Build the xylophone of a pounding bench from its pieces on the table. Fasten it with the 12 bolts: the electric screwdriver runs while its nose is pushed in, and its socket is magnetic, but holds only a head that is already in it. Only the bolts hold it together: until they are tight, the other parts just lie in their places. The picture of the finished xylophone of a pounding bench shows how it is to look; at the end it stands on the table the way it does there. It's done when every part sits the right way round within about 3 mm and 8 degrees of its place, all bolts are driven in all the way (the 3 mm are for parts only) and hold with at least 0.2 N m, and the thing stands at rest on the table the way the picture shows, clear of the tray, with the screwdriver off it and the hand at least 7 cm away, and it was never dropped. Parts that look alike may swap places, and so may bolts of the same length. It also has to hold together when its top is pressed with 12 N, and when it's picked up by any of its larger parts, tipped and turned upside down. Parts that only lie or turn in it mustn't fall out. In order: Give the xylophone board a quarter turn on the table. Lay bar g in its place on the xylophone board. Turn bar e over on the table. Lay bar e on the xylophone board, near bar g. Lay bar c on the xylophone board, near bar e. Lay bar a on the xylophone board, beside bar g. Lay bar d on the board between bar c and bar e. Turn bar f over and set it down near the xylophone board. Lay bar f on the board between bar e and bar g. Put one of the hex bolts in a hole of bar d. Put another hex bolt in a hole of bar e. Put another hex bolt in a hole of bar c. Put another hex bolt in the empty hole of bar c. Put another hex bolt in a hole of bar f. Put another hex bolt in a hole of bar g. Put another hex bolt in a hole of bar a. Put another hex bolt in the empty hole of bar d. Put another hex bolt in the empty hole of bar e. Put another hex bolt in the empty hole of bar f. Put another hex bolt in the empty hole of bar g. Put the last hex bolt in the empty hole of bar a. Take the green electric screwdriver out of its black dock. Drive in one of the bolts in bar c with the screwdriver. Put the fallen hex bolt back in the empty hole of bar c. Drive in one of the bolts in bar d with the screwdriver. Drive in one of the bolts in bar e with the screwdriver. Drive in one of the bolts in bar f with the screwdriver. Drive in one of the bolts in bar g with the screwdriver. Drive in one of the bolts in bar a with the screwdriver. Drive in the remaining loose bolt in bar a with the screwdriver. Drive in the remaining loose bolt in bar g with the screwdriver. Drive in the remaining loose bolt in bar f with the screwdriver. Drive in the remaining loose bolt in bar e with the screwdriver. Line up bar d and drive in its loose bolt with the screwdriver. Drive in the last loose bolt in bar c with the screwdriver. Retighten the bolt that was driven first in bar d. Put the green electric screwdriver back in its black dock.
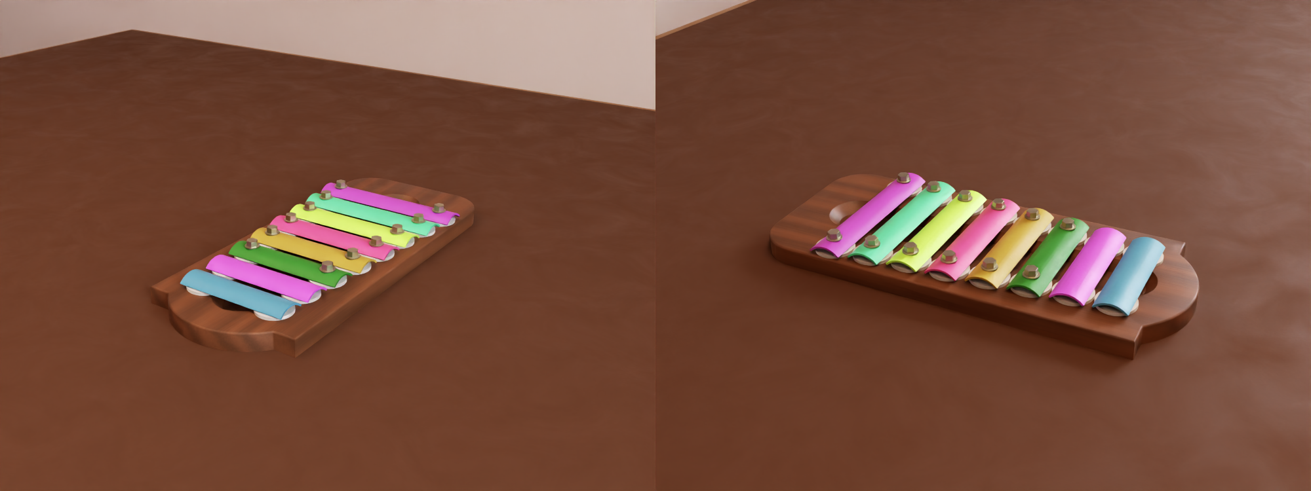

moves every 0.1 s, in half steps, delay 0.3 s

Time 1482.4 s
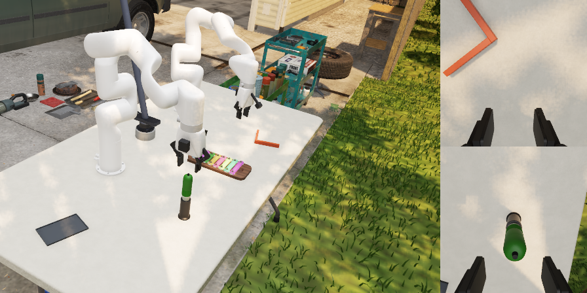C529 R496694551503600506591499458062e414610615 L554717722500600500430500429045e487616794

done
